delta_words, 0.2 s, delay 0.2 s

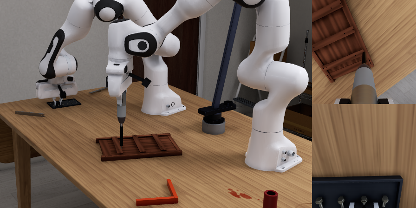R -475 759 2345, 0 100 0, -88 0 -47, 2. L -116 537 1718, 1 100 -1, -19 -1 -98, 32. Camera 774, 0 31 95, 100 -2 0

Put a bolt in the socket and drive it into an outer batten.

R down 1 tipaway 0 close 2 L left 4 up 1 away 2 close 32
